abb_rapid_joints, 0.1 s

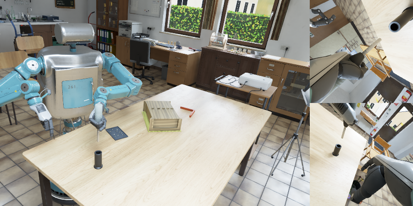R joints 35 58 -19 132 54 -90 42, 439 -272 212, -7 7 -100, 99 10 -6, 44, tips 15 7 120, 15 89 125, 6 44 74. L joints 79 12 -80 92 10 -54 -26, 635 -60 268, 96 15 -23, -9 97 24, 0, tips 36 -65 102, 20 -36 75, 5 -36 73. Torso joints 289. Base. Camera 1502 -504 841, -70 59 -40, 61 79 10
T_ROB_R: MoveAbsJ [35.4,57.9,-19.2,132.2,54.5,-89.8,42.4], vmax, fine, tool0;
T_ROB_R: g_MoveTo 44.5;
T_ROB_R: Set_thumb [15.1,7.1,119.8];
T_ROB_R: Set_index [15.2,89.5,124.8];
T_ROB_R: Set_middle [6.1,43.6,74.4];
T_ROB_L: MoveAbsJ [78.7,12.0,-80.4,92.5,9.7,-53.6,-26.0], vmax, fine, tool0;
T_ROB_L: g_MoveTo 0.0;
T_ROB_L: Set_thumb [35.8,-65.3,101.8];
T_ROB_L: Set_index [19.7,-35.8,74.8];
T_ROB_L: Set_middle [5.4,-36.2,73.4];
Set_torso [289.2];
Set_base [0.0,0.0,0.0];

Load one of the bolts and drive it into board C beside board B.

T_ROB_R: MoveAbsJ [37.0,50.9,-25.5,130.8,51.7,-89.6,41.9], vmax, fine, tool0;
T_ROB_R: g_MoveTo 29.1;
T_ROB_R: Set_thumb [16.2,17.9,106.5];
T_ROB_R: Set_index [16.2,77.7,107.3];
T_ROB_R: Set_middle [6.3,43.6,74.3];
T_ROB_L: MoveAbsJ [81.0,15.7,-79.1,96.6,14.3,-55.1,-27.9], vmax, fine, tool0;
T_ROB_L: Set_thumb [33.9,-74.3,95.7];
T_ROB_L: Set_index [20.7,-43.0,51.1];
T_ROB_L: Set_middle [5.3,-41.1,49.9];
Set_base [0.0,0.1,0.0];
